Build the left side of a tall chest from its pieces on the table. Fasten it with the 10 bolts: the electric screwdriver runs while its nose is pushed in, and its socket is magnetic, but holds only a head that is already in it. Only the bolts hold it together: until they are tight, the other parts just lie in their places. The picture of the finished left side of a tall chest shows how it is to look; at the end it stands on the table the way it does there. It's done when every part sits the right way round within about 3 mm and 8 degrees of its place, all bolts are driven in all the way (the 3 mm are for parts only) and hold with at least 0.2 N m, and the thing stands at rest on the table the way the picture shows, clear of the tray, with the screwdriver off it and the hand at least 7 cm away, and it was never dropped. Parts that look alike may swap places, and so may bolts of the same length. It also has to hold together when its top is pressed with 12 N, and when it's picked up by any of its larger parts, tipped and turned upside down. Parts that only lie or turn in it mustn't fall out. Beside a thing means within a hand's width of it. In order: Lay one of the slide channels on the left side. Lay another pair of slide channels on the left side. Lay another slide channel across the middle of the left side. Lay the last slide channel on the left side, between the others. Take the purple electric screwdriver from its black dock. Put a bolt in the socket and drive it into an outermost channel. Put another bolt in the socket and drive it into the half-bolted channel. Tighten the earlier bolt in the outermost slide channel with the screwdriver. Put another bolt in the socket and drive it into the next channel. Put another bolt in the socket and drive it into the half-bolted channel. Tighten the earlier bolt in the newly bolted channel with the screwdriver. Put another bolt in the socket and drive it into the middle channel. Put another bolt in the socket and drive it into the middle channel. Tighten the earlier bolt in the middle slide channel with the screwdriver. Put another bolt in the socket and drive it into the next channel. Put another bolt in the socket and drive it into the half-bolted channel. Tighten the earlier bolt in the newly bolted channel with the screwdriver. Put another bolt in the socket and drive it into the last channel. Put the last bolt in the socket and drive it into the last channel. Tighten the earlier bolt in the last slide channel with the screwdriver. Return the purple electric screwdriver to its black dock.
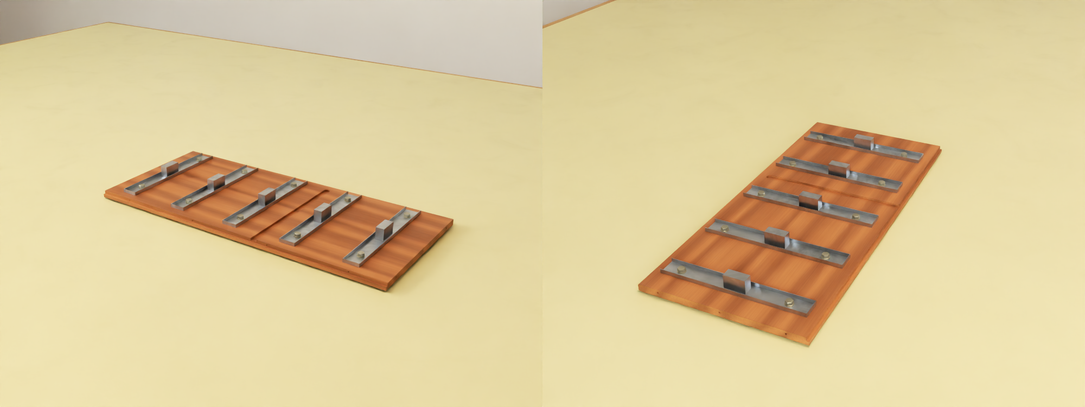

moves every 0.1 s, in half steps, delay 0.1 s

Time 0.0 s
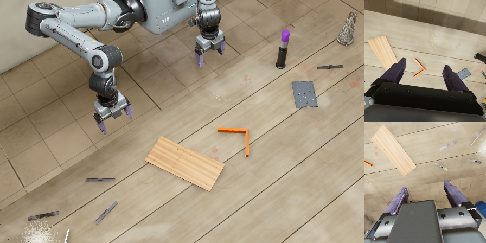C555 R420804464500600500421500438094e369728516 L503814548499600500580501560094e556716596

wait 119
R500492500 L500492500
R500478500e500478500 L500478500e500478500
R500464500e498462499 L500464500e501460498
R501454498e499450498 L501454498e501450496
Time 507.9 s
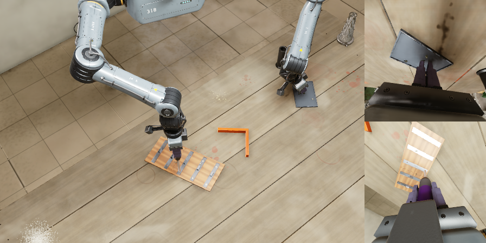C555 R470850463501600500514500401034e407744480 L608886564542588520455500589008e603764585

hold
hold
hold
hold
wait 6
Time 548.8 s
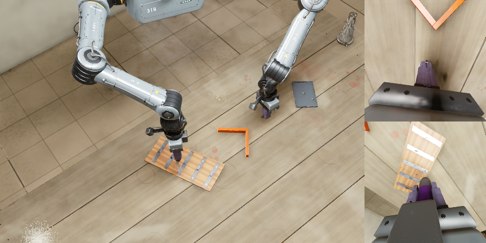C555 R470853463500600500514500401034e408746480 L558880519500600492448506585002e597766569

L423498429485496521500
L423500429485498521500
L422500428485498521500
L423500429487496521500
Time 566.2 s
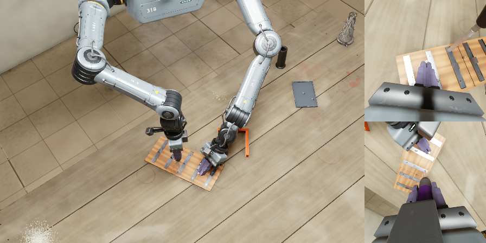C555 R470853463500600500514500401034e408746480 L491888460449576460439502579002e557791542

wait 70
R500504500
R500506500
R500508500
hold
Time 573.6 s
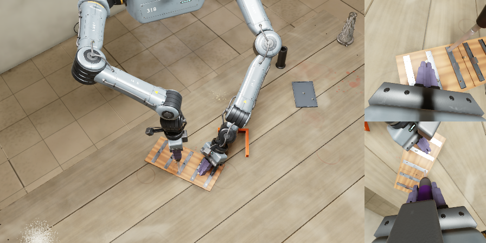C555 R470853463500600500514500401034e408746481 L491888460449576460439502579002e557791542

hold
hold
hold
hold
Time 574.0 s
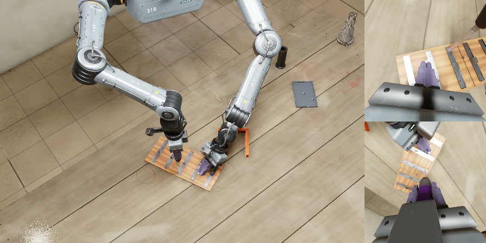C555 R470853463500600500514500401034e408746481 L491888460449576460439502579002e557791542

hold
hold
hold
hold
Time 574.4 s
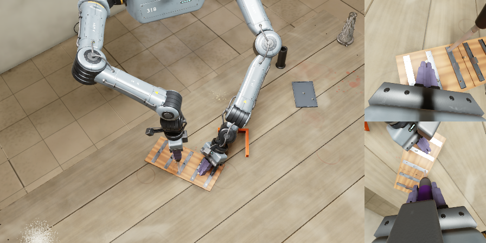C555 R470853463500600500514500401034e408746481 L491888460449576460439502579002e557791542

hold
hold
R499502502
R499500502
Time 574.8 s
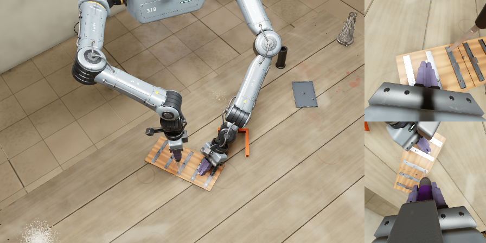C555 R470853463500600500514500401034e408746480 L491888460449576460439502579002e557791542

R500500500
R500500500
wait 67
R500500500501498498500
R500498500501492498500
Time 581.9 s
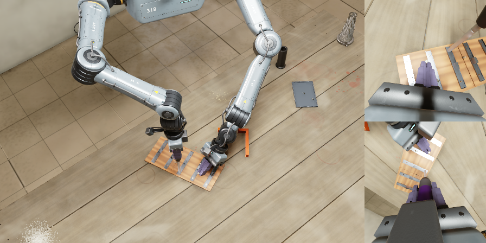C555 R470853463500600500514500401034e408746480 L491888460449576460439502579002e557791542

R500492500500492500500
R500482500
R500466500
R500452500
